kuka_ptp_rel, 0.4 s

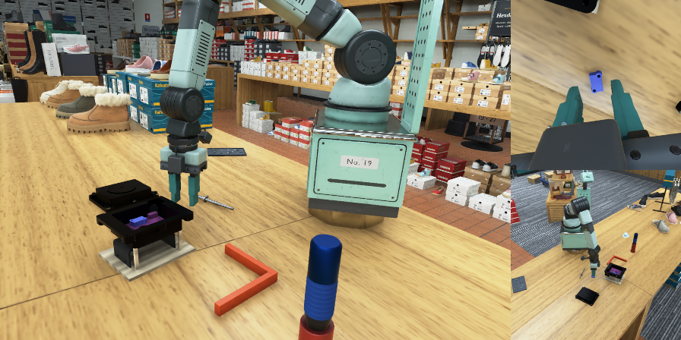R joints -12 52 14 116 -42 16 -23, 381 138 48, 0 0 -100, 100 -9 0, 36. Camera 81 870 389, 17 -93 -32, -98 -19 4

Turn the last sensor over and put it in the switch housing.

; hold
